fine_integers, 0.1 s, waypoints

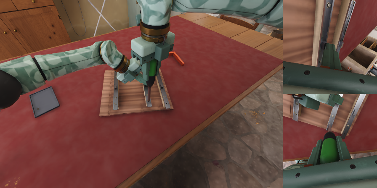R 515 -81 943, 0 0 -100, 50 -87 0, 30. L 606 -82 818, -6 -69 -72, -6 -72 70, 0. Base. Head -8 50. Camera 219 -10 1203, 64 -9 -77, -13 -99 0
51454,-8094,94318,-30310,-8107,-51,3001,60562,-8194,81830,23704,-961,-393,0,0,0,0,-1334,8744

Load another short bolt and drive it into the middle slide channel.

51398,-8133,94155,-30260,-8130,-111,2009,60524,-8187,81465,23785,-974,-383,0,-2,-12,2,-1310,8742
